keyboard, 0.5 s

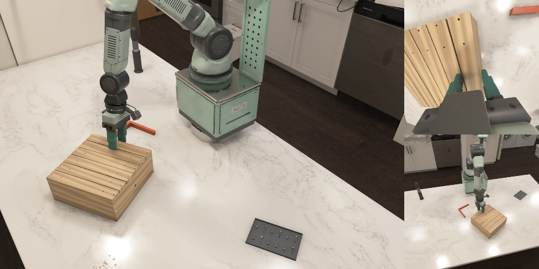R -293 803 969, -7 98 -17, 37 19 91, 46. Camera 913, 0 62 78, 100 0 0

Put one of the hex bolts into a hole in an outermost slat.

> r3
